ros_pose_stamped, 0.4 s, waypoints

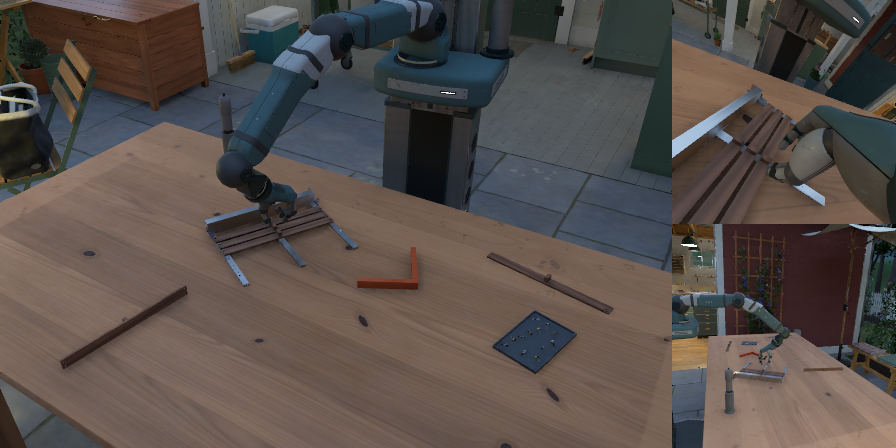R 533 -183 64, -14 -19 -97, -81 58 0, 14, tips 15 26 125, 15 67 126, 6 44 74. Base. Camera 1603 468 880, -75 -35 -55, -41 91 -1
pose: {position: {x: 0.5327, y: -0.1827, z: 0.0641}, orientation: {x: 0.453, y: -0.883, z: 0.056, w: 0.107}}
gripper: {position: 0.0145}
thumb: {thumb_x: 0.0150, thumb_y: 0.0261, thumb_z: 0.1245}
index: {index_x: 0.0149, index_y: 0.0674, index_z: 0.1258}
middle: {middle_x: 0.0062, middle_y: 0.0438, middle_z: 0.0742}
base: {forward: 0.0000, left: 0.0000, turn_left: 0.000}

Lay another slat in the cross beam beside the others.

pose: {position: {x: 0.5326, y: -0.1820, z: 0.0621}, orientation: {x: 0.454, y: -0.883, z: 0.055, w: 0.106}}
gripper: {position: 0.0128}
thumb: {thumb_x: 0.0150, thumb_y: 0.0271, thumb_z: 0.1245}
index: {index_x: 0.0149, index_y: 0.0644, index_z: 0.1258}
middle: {middle_x: 0.0061, middle_y: 0.0439, middle_z: 0.0743}
base: {forward: 0.0000, left: 0.0000, turn_left: 0.001}
